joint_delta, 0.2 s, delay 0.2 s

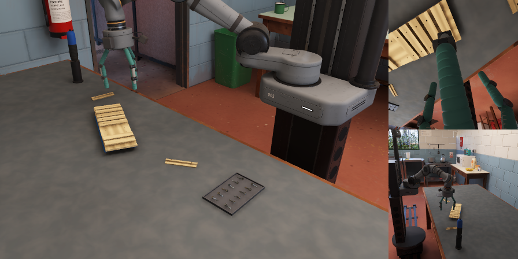R joints 66 -13 50 61 -21 90 -76, 408 -478 109, 2 15 -99, -10 -98 -15, 120. Torso joints 673. Base. Camera 1068 573 612, -60 -63 -49, -73 69 1

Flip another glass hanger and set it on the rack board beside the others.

R500500500500500502500500 B503399499
